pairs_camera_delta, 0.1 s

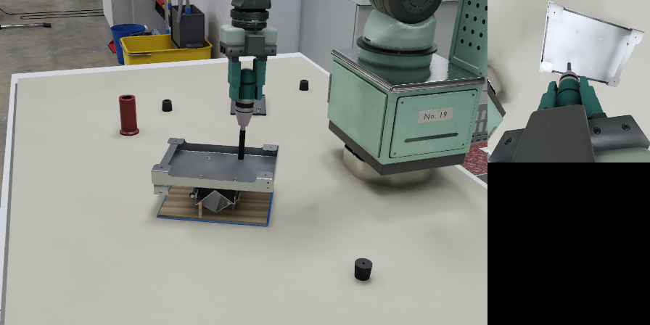R 4 -131 1109, -5 93 35, -95 7 -31, 35. Camera 591, 2 -89 -45

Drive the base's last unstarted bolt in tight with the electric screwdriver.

position x=-3 y=+6 z=-4 rotation rx=+2.1 ry=+1.0 rz=-1.9 grip=-35
